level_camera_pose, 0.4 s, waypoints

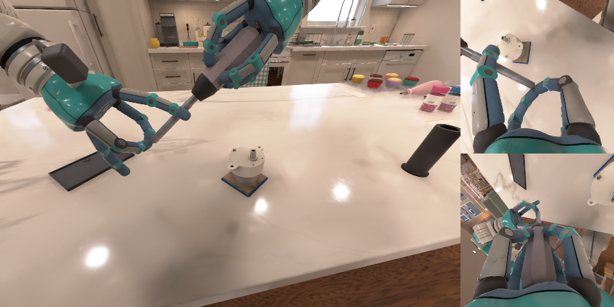R -15 40 265, -73 62 -26, 46 17 -87, 25, tips 0 -17 122, 20 0 122, 0 21 122, -19 0 122. L -125 141 223, 64 77 5, 8 -1 -100, 0, tips 0 4 111, 76 0 122, 0 -6 111, -76 0 122. Base. Head -5 35. Camera 260, 0 58 82, 100 0 0
R496510316427562474546517413025t500500500i500500500m500500500r500500500 L469535306564577505508499400000t500500500i500500500m500500500r500500500 B500500500 E500500

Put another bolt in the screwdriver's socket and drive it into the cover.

R496510316427562473547518413010t502529479i459496465m507463471r535494474 L469535306564577505508500400007t500505500i501500500m500495500 B499500500 E501500
